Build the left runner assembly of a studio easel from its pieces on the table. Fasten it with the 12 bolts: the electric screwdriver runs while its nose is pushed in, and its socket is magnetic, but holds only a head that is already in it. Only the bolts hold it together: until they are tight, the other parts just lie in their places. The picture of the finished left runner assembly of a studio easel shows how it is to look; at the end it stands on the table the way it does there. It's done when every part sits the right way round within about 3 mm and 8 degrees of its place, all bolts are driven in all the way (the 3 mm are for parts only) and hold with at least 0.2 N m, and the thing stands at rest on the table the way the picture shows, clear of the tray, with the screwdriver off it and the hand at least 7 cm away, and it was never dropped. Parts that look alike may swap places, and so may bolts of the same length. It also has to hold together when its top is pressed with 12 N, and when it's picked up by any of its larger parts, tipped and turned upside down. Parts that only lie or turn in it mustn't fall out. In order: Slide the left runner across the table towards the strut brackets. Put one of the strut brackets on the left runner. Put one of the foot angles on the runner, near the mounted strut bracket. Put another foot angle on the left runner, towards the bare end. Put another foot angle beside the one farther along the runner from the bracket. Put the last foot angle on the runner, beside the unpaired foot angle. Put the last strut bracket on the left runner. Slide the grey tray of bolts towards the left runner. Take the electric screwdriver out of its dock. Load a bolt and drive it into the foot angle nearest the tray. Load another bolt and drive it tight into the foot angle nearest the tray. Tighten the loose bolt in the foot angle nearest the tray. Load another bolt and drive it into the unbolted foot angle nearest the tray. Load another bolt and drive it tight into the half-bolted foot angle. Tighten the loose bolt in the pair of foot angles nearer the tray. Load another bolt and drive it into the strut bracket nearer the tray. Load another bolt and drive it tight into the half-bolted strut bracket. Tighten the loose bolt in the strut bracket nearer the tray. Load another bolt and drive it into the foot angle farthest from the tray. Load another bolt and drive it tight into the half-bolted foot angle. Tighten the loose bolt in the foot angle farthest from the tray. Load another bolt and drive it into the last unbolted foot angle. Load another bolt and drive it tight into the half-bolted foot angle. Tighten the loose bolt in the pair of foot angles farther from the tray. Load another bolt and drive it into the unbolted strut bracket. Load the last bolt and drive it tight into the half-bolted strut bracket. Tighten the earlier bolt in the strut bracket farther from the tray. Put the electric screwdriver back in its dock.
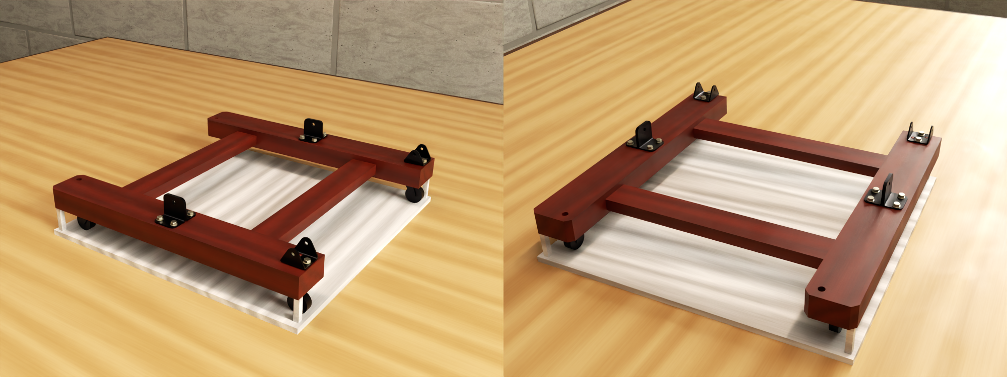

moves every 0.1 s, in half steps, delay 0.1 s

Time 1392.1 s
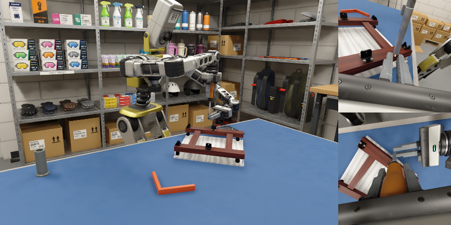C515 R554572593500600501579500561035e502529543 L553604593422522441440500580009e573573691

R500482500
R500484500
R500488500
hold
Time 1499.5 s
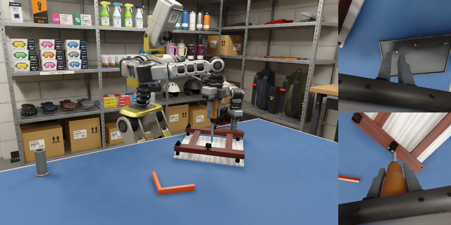C515 R543577509500600500579500561035e473533520 L591623598500600500493500600014e578565669

L500494494500576500500e508482493
L499494496500578500500
L500492497500576500496
L500494497500570500500
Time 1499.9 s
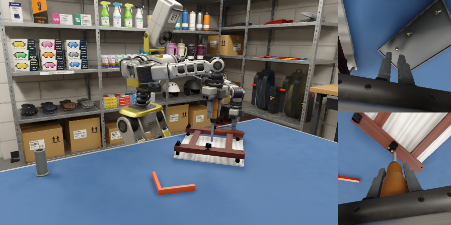C515 R543577509500600500579500561035e473533520 L591622597500600500550500586014e579561668

L502496496500560500500
L500498497500542500500
L499498498500526500500
L500498500500512500500
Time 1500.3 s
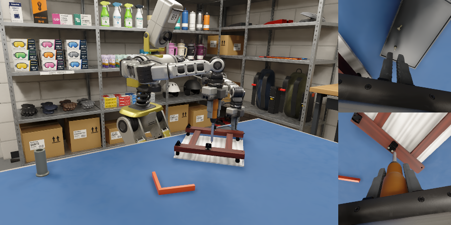C515 R543577509500600500579500561035e473533520 L591621596500600500580500561009e580560668

hold
hold
L500500500500500500500
hold
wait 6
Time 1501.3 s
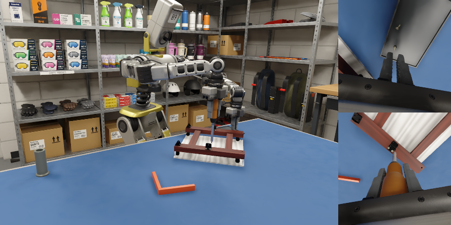C515 R543577509500600500579500561035e473533520 L591621596500600500582500558009e580560667

hold
hold
hold
hold
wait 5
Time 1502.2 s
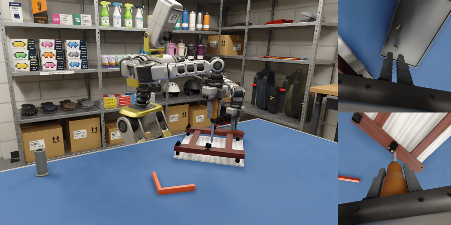C515 R543577509500600500579500561035e473533520 L591621596500600500582500558009e580560667

hold
hold
hold
hold
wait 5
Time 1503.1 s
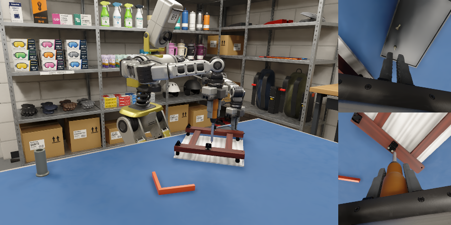C515 R543577509500600500579500561035e473533520 L591621596500600500582500558009e580560667

hold
hold
hold
hold
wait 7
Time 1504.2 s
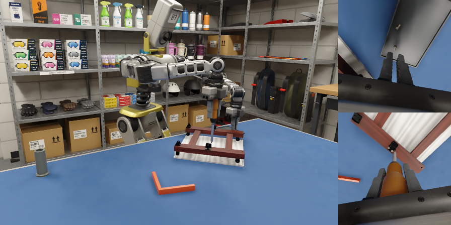C515 R543577509500600500579500561035e473533520 L591621596500600500582500558009e580560667

hold
hold
R497498505 L500504500500498500500
R491500514 L500508500500496500500
R486502520 L500516500502494499500
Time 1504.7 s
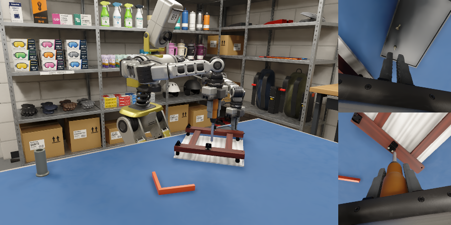C515 R543577510500600500579500561035e472533520 L591621596500600500581500558009e580560667

R483506526 L498522501502492499500
R484512522 L498524501500494500500
R491520514 L498524501500496500500
R497522505 L499516498
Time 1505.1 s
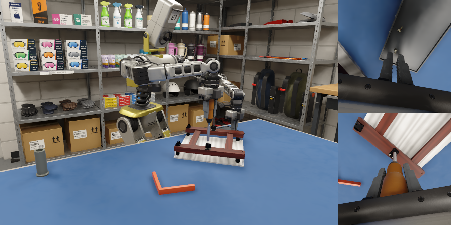C515 R540579515500600500579500561035e468534518 L591625596500600500578500562009e579562667

R500520503 L500510500500498500500
R498514501
R498508501 L500502500500500500497
R500506500
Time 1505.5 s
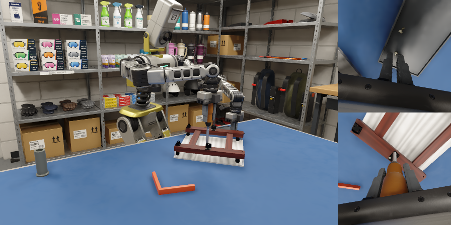C515 R539583516500600500579500561035e467536518 L590628596500600500577500563010e579563666

R500504497 L501502502500500500497
R500506497
R502508499
R502510499 L500502500
